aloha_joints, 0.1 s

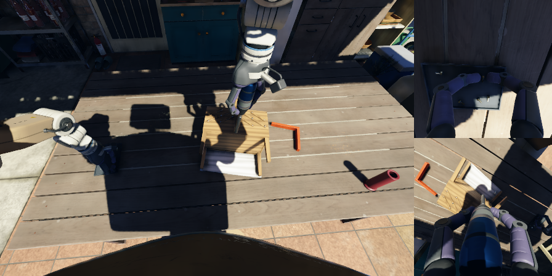R joints 120 1 -115 78 -72 34 47, 427 -95 343, 1 0 -100, -50 87 0, 22, tips 0 -20 145, 0 18 146. L joints 63 38 -101 48 -51 11 117, 422 399 2, 4 -16 -99, -97 -24 0, 9, tips 0 14 130, 0 -12 130. Torso joints 584. Base. Head 0 55. Camera 91 2 683, 57 0 -82, 0 -100 0
[1.103, 0.663, -1.765, 0.832, -0.882, 0.185, 2.044, 0.07, 0.000, 0.014, 0.130, 0.000, -0.012, 0.130, 2.098, 0.012, -2.006, 1.363, -1.257, 0.586, 0.812, 0.18, 0.000, -0.020, 0.145, 0.000, 0.018, 0.146, 0.584, 0.000, 0.000, 0.000, 0.000, 0.959]

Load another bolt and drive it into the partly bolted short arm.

[1.102, 0.666, -1.764, 0.833, -0.881, 0.186, 2.043, 0.08, 0.000, 0.014, 0.130, 0.000, -0.013, 0.130, 2.100, 0.013, -2.005, 1.364, -1.258, 0.587, 0.812, 0.06, 0.000, 0.001, 0.135, 0.000, -0.011, 0.131, 0.584, 0.000, 0.000, 0.000, 0.000, 0.958]
